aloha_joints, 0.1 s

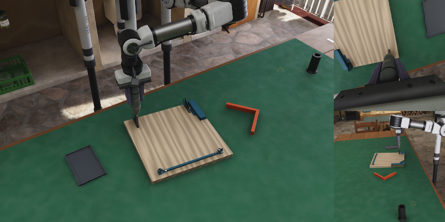R joints 26 103 95 110 79 81 -95, 318 -465 154, 0 0 -100, -64 -77 0, 35. Torso joints 625. Base. Camera 825 -1199 896, -34 66 -67, 89 46 0
[0.450, 1.805, 1.655, 1.913, 1.377, 1.415, -1.650, 0.32, 0.625, 0.000, 0.000, 0.000]

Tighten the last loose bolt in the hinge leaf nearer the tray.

[0.449, 1.808, 1.651, 1.914, 1.374, 1.417, -1.650, 0.00, 0.625, 0.000, 0.000, 0.000]
